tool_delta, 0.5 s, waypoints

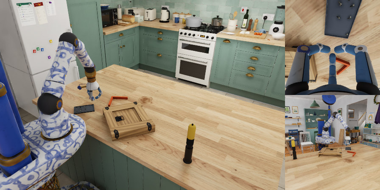R -354 784 1331, 1 100 0, 10 0 99, 13, tips 0 -15 133, 12 7 132, -13 8 133. Base. Camera 868, 0 49 87, 100 0 0

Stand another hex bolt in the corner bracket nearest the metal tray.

R552495541500501497500t500499499i500500500m500500500 B500500500
